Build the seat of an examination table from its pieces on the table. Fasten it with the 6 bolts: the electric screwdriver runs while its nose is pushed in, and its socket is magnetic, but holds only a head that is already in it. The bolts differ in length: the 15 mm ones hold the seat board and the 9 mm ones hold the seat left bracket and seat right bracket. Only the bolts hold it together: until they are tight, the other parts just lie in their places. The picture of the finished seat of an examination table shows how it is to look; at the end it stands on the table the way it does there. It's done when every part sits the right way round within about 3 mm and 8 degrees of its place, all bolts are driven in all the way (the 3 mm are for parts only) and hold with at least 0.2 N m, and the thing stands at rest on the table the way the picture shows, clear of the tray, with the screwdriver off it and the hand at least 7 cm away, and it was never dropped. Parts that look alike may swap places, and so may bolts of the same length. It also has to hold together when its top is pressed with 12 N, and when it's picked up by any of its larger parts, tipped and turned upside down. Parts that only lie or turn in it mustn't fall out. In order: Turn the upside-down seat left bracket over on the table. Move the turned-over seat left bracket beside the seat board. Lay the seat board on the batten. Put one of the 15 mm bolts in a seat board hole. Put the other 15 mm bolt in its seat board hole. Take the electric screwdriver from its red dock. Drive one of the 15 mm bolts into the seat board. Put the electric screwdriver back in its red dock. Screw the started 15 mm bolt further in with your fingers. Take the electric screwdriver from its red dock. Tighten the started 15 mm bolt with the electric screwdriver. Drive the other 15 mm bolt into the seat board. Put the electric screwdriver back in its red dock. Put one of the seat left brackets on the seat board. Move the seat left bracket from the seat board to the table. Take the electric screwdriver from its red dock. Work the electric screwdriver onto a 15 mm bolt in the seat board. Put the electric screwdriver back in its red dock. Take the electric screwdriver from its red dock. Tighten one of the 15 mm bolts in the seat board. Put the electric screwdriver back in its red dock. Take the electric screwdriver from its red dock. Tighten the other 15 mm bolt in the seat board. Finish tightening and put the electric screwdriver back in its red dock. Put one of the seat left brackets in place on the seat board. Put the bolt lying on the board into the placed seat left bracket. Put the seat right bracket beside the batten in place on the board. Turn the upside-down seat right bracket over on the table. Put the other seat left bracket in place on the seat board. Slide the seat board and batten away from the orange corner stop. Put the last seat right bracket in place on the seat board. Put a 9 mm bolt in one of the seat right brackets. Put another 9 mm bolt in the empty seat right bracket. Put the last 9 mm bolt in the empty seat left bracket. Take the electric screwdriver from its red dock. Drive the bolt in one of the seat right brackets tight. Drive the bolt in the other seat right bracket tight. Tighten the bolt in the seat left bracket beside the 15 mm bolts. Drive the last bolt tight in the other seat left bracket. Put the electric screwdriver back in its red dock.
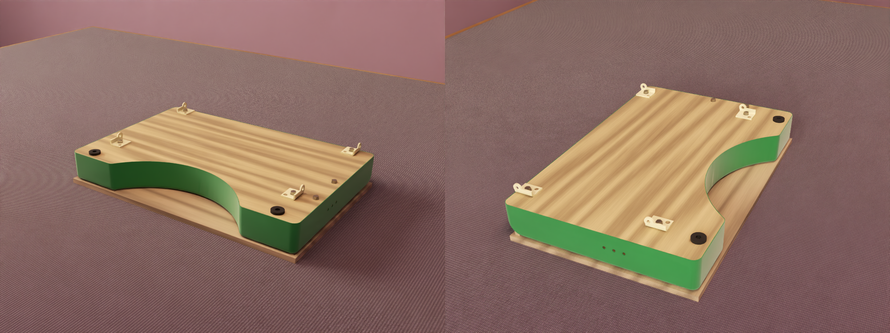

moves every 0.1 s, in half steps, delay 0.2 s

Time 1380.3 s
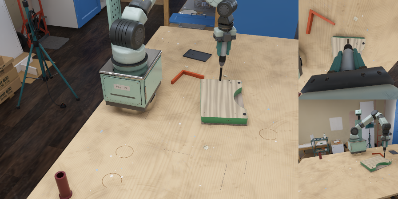C536 R577699612500600500599500512031e512602643

R500502500
R500500500
R500500500
R500500500
hold
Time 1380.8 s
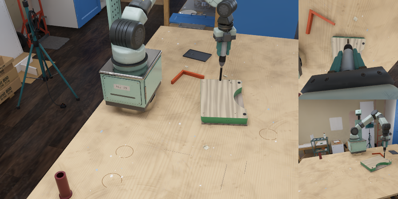C536 R577699612500600501599500512031e512602642

hold
hold
hold
hold
hold
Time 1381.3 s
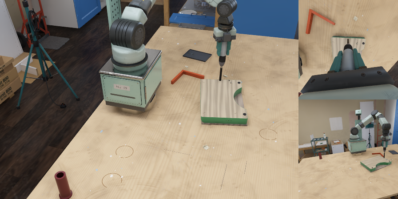C536 R577699612500600500599500512032e512603643

hold
hold
hold
hold
hold
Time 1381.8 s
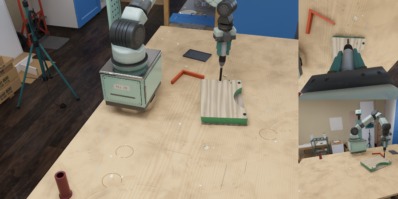C536 R577699612500600500599500512031e512603643

hold
hold
hold
hold
hold
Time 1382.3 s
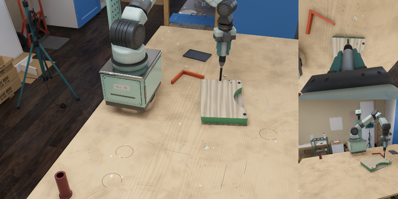C536 R577699612500600499599500512032e512603643

hold
hold
hold
hold
hold
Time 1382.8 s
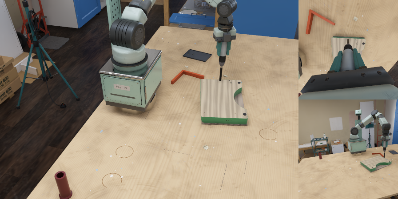C536 R577699612500600500599500512031e512602643

hold
hold
hold
hold
R500498500
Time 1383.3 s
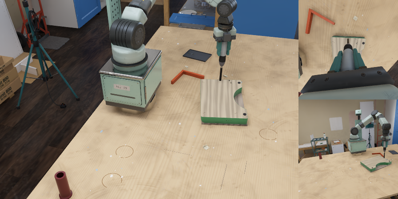C536 R577699612501600499599499512031e512603643

hold
hold
hold
hold
hold
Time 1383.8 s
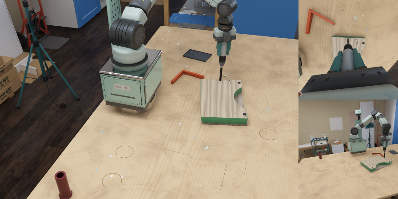C536 R577699612500600500599500512031e512603643

hold
hold
hold
hold
R500502500
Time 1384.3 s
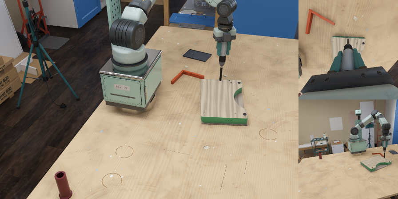C536 R577699612500600500599500512032e512603643

R500500500
hold
hold
hold
hold
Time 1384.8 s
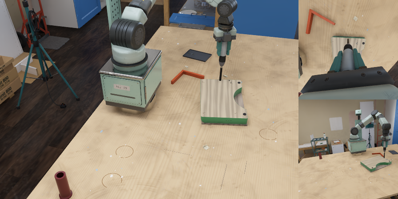C536 R577699612500600500599500512032e512602642

hold
hold
hold
hold
hold
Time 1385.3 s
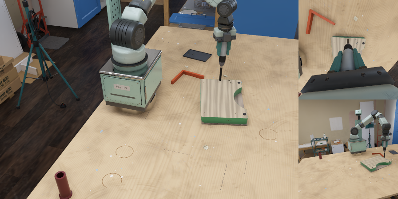C536 R577699612500600500599500512032e512602643

hold
hold
R500500500
hold
hold
